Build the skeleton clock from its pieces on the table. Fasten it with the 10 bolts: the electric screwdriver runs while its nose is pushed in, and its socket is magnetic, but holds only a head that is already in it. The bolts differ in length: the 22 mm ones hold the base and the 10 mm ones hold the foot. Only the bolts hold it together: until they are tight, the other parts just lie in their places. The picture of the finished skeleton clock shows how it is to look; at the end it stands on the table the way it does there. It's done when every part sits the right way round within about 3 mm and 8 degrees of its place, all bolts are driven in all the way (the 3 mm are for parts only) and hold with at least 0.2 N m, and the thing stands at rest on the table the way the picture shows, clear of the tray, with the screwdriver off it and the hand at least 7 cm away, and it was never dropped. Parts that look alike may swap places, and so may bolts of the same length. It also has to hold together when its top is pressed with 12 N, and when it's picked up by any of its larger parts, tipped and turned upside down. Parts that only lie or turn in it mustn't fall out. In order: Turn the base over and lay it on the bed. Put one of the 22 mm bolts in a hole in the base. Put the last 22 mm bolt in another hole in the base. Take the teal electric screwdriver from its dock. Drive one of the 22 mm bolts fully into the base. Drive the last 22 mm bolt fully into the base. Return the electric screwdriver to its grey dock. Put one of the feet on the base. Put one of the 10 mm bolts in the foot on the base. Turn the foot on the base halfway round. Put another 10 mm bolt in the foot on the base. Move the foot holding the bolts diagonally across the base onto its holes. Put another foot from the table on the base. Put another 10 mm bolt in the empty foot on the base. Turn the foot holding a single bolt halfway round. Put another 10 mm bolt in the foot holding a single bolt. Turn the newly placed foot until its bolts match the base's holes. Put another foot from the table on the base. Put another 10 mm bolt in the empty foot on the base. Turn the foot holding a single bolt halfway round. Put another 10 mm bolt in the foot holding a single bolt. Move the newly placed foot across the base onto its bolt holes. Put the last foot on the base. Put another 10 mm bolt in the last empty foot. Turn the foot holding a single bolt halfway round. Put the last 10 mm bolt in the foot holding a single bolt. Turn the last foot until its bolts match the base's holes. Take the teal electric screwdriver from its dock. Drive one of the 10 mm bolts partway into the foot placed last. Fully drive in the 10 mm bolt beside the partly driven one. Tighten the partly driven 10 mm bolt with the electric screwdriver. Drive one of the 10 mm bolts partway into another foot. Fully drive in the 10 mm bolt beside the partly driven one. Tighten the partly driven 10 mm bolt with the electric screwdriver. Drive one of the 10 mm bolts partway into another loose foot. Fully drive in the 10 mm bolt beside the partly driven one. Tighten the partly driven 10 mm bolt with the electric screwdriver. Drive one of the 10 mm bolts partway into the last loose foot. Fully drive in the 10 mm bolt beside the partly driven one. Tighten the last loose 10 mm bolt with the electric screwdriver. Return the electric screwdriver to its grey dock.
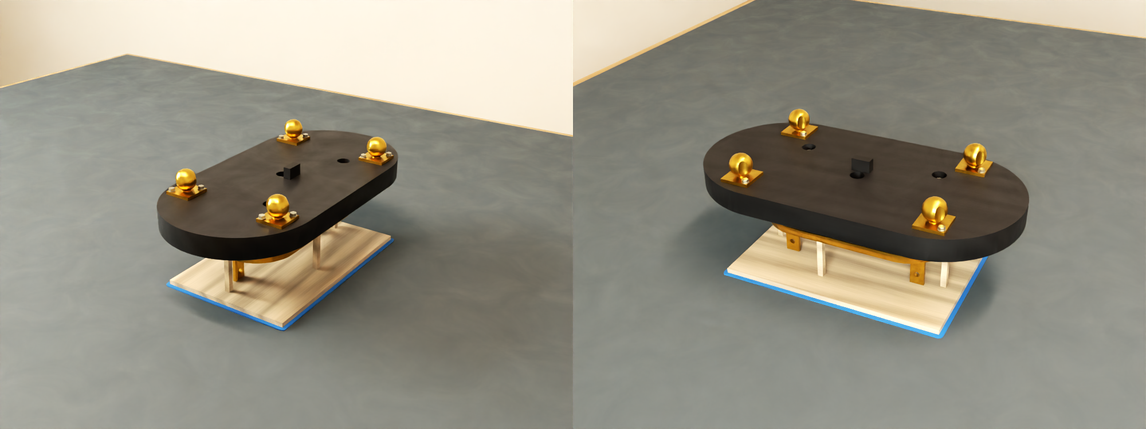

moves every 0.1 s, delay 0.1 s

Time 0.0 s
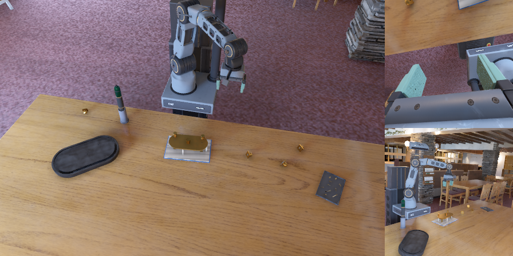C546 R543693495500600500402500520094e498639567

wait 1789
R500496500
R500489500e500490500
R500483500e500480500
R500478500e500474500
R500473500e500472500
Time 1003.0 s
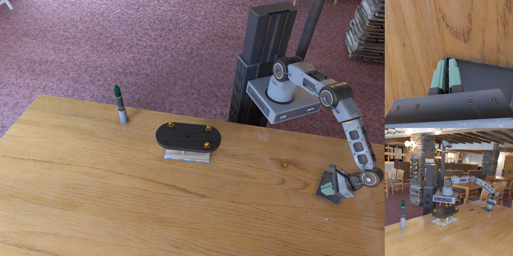C546 R642759406443580517526498597006e646679468

R453492498505511490500
R450491499504512489500
R450490501503511489500
R450488502502511489500
R450487504501511489500
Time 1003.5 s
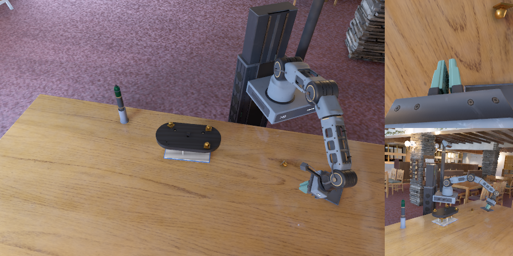C546 R615754406464588532543485589006e629673465

R451486505501511489500
R451485507500511489500
R451484508499511489500
R452485510498511489500
R452486511496510489500
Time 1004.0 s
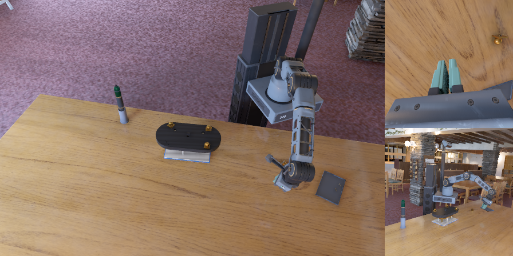C546 R588746410491593536557475578006e609667468

R451487513495510489500
R452488513495510489500
R453489515494510490500
R453489517493510491500
R454490518492510491500
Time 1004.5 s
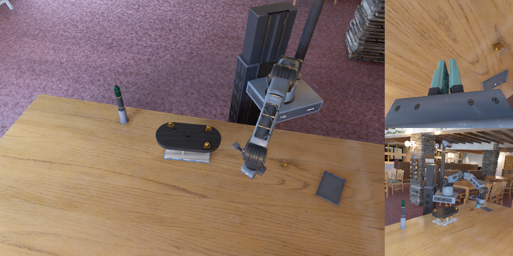C546 R562739418517595525565470569006e590663475

R453492519491509492500
R453494521491509493500
R455495522491510494500
R456492524490510495500
R457488525489509496500
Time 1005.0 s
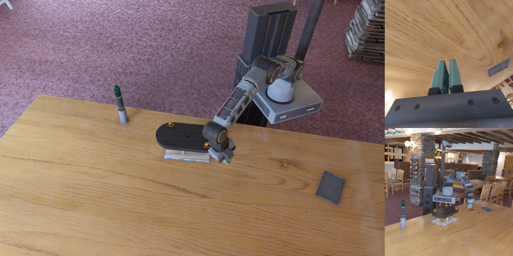C546 R536735429533594504574472562006e575662486

R458485527489508496500
R459485528489508497500
R460490530489509498500
R460495533489510499500
R460500534490510500500
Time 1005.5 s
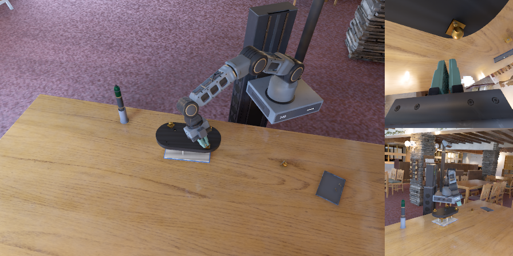C546 R513728445537590477582480554006e563659500

R460501535490511501500
R463501536490511501500
R465499538490511502500
R467499540491510503500
R467499543491511503500
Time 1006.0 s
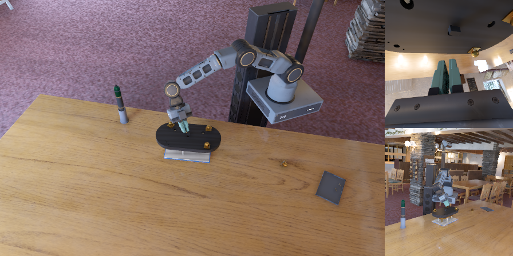C546 R492728466528584453592491539006e555660515

R468499544491511503500
R470500545492511504500
R475507541494510504500
R482518533496509502500
R490525520498507501500
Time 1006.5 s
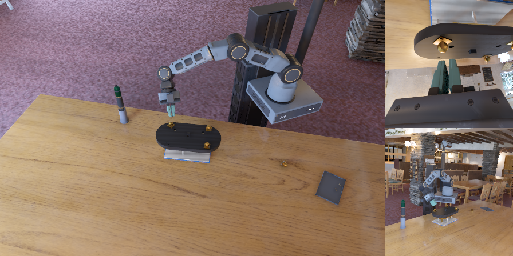C546 R477730490512577438598501520006e550662530

R496525508499504501500
R499519500
R500513498500500500500
R501507498
hold
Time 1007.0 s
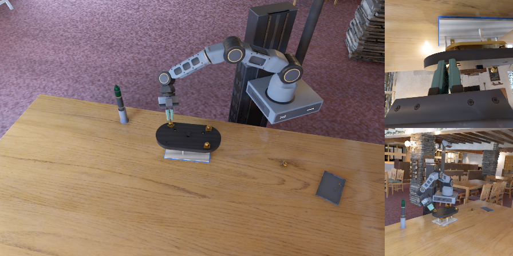C546 R475741493508576436599502515006e548667532

hold
hold
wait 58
R500501499500500496500
R501501499501500493500
R501501499501500495500
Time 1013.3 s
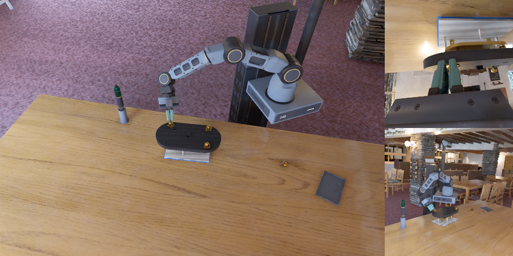C546 R475741492510576436599500515006e547668532

hold
hold
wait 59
R500502500
R500503500
R500503500
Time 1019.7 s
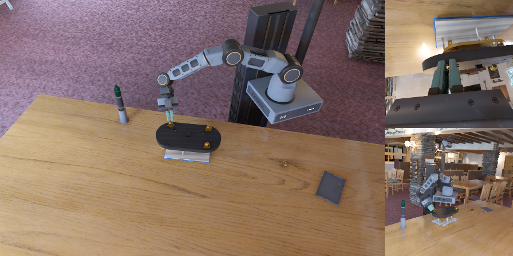C546 R475742492513576436599495515006e547670532

R501503500
R501503500
R500502500
R500502500501501500500
hold
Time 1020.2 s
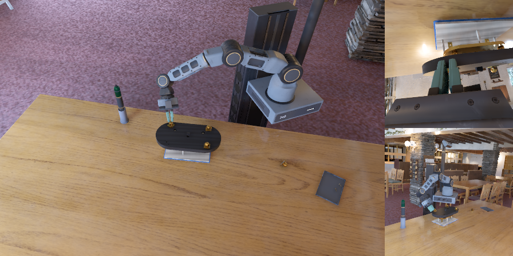C546 R475743492513576436599495515006e546671532

R500501500500500500500
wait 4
R500501500500500500506
hold
hold
hold
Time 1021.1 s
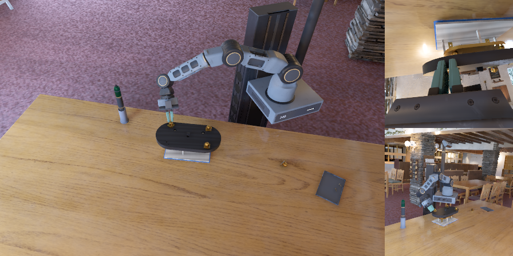C546 R475743492513576436599495515006e546671532

hold
hold
R500499500
R500496503
R500494505
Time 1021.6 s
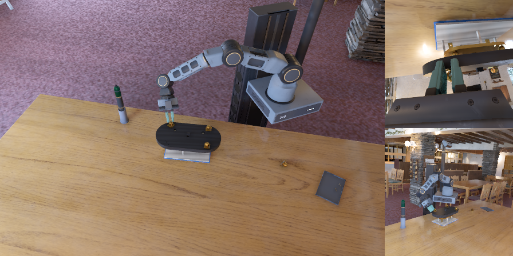C546 R475743492513576436599495515012e546671532

R499493506
R499494505
R499496503
hold
R500500500
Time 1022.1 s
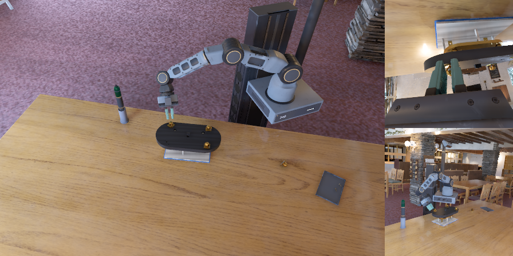C546 R475740495513576436599495515012e547670533

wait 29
R500499500
R500495500500500501500
R499488499500499501500
R497477498499497502500
R495466497498496504500
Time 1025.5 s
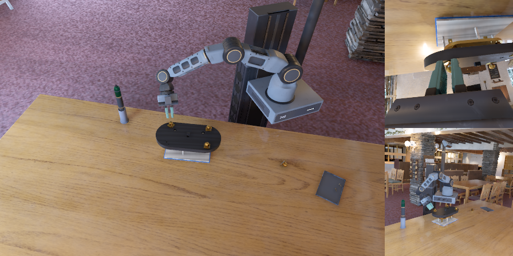C546 R475738495513576436599496515012e547668533

R495455498497495505500
R497450498497494505500
R498448498497494505500
R501449498498494505500
R503453499498495505500
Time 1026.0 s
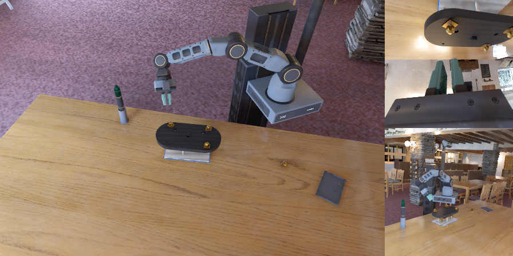C546 R473714493512574434597506525012e550662534

R504460499498495504500
R503471500499496503500
R502483500500498502500
R502492499
hold
